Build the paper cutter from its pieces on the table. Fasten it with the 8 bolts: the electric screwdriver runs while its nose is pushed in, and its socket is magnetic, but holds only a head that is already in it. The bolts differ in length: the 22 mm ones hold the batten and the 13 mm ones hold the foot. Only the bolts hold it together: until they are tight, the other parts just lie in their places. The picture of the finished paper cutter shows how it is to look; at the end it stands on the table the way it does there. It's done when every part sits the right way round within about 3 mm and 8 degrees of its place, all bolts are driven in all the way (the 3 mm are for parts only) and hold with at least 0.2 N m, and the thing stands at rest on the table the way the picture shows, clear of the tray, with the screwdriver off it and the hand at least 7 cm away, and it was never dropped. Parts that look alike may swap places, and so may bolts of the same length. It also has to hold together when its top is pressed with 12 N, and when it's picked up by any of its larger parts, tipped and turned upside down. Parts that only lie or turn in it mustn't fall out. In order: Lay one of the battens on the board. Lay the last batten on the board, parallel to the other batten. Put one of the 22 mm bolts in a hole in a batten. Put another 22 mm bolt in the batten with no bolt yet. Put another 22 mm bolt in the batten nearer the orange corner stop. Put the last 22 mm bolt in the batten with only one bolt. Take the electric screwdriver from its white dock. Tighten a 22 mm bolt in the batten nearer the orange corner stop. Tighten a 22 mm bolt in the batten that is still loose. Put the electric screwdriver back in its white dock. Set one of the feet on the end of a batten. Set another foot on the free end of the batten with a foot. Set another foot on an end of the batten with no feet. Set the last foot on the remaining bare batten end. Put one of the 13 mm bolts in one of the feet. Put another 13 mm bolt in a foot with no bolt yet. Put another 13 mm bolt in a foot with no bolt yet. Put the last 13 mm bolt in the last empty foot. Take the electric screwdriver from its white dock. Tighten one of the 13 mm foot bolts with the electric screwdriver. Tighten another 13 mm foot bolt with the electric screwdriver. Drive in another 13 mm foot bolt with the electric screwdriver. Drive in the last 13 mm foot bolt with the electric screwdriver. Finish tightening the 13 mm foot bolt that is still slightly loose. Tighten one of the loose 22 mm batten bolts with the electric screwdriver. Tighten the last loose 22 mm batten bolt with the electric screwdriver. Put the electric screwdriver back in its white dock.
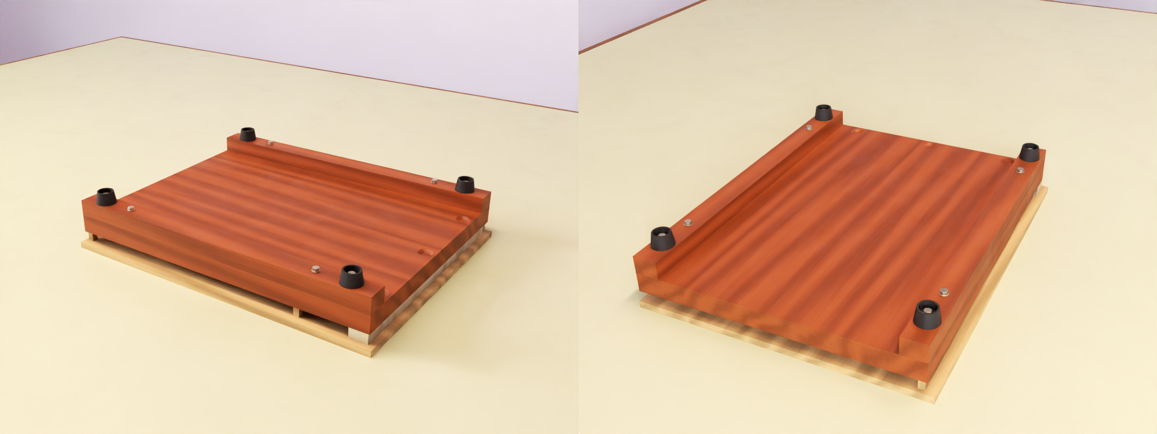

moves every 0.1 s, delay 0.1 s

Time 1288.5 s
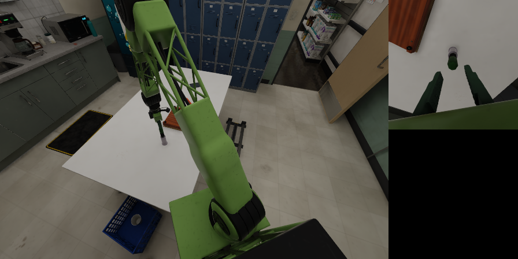C550 R440686416500600500543500410048e464515380 E481550

done
